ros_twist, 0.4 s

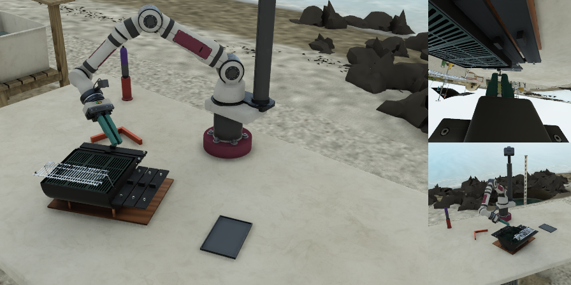R 396 -111 148, 16 80 -57, -99 13 -9, 6. Camera 1178 902 839, -68 -55 -49, -64 77 1

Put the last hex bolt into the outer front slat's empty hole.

twist: {linear: {x: 0.012, y: -0.230, z: 0.020}, angular: {x: 0.54, y: -0.08, z: -0.97}}
gripper: {position: 0.004}
